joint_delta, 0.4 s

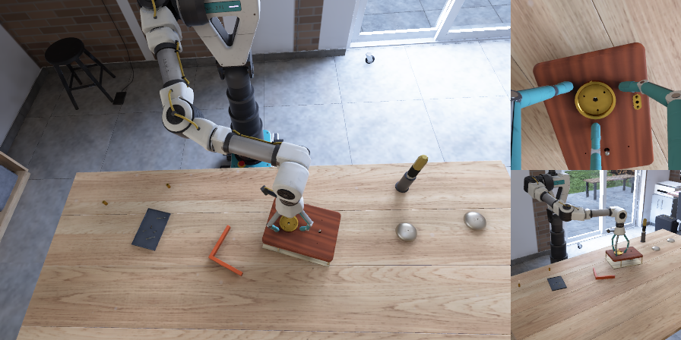R joints 69 -8 -82 64 65 -90 -52, 592 186 844, 0 0 -100, -53 85 0, 80, tips 0 -46 199, 40 23 199, -40 23 199. Torso joints 394. Base. Camera 937 162 1808, -49 -8 -86, -2 100 -9

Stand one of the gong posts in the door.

R512503511514507483506504t500498500i502501500m498501500 B500500500
